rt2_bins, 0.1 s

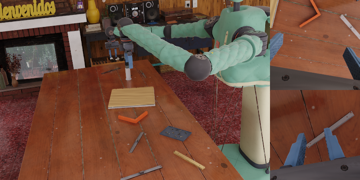R 763 -774 916, 0 1 -100, 100 -2 0, 34. L 765 126 1130, 0 0 -100, 0 100 0, 110. Camera 1000 1741 1659, -14 -91 -39, -98 19 -8

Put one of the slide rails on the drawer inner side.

0 132 118 116 128 128 146 177 128 128 128 128 128 128 0
